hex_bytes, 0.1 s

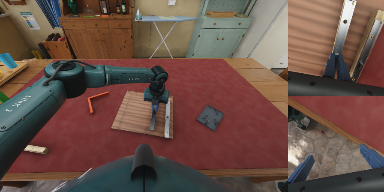R 490 431 60, 2 100 2, 72 -3 70, 110. L 57 462 369, 0 100 0, 98 0 -18, 7. Base. Head 0 45. Camera 522, 0 71 71, 100 0 0

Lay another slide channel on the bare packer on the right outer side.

8008008008008008000067FE8038197FF7F77F2FFF800800800800800
